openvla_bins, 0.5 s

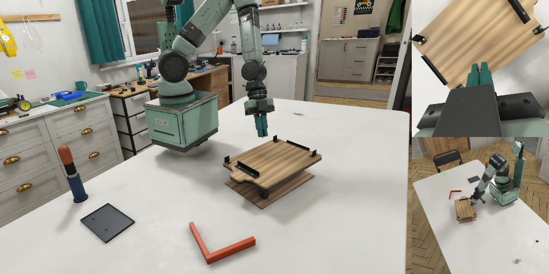R 202 -12 889, 13 99 -2, -99 13 -9, 6. Camera 517, -8 -91 -41

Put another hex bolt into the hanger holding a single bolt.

145 145 148 127 108 118 0
